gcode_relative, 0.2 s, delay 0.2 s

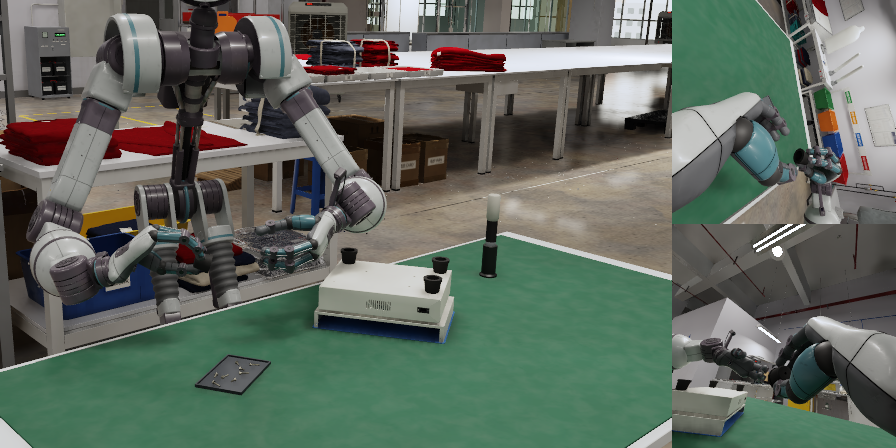R 706 -246 183, 32 90 -30, 40 16 90, 24, tips 21 33 153, 34 77 155, 9 79 154. L 729 -91 207, -26 -96 -7, -86 20 46, 56, tips 21 -20 153, 34 -96 155, 9 -96 155. Base. Camera 2297 -789 715, -84 47 -26, 48 88 3

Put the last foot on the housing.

T1 G91 G1 X-2.1 Y20.8 Z7.8 A5.0 B-2.8 C1.2 S9.4
T2 G91 G1 X-0.9 Y-1.2 Z0.3 A0.0 B0.0 C0.0 S56.0
